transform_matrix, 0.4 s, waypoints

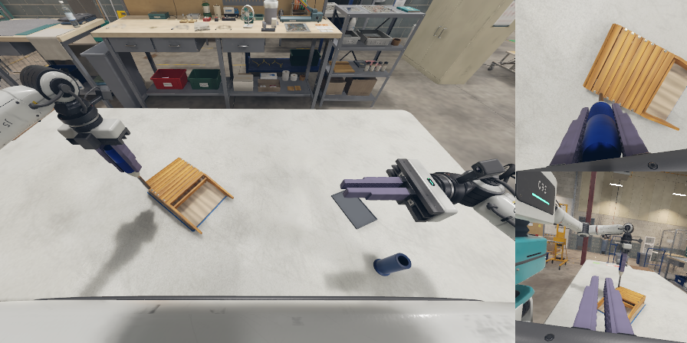R 339 -193 304, 0 100 0, 100 0 0, 10. L 489 406 191, 1 0 -100, -1 -100 0, 37. Base. Head 0 52. Camera 144 0 611, 62 0 -79, 0 -100 0
right matrix: 0.002 1.000 0.002 0.339 0.002 -0.002 1.000 -0.193 1.000 -0.002 -0.002 0.304; gripper: 0.010
left matrix: 1.000 -0.006 0.006 0.489 -0.006 -1.000 -0.003 0.406 0.006 0.003 -1.000 0.191; gripper: 0.037
base: 0.000 0.000 0.000
head: 0.002 0.907

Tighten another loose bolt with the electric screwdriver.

right matrix: 0.004 1.000 0.002 0.339 0.004 -0.002 1.000 -0.192 1.000 -0.004 -0.004 0.304
left matrix: 1.000 -0.007 0.004 0.489 -0.007 -1.000 -0.005 0.406 0.004 0.005 -1.000 0.189; gripper: 0.000
head: 0.003 0.909
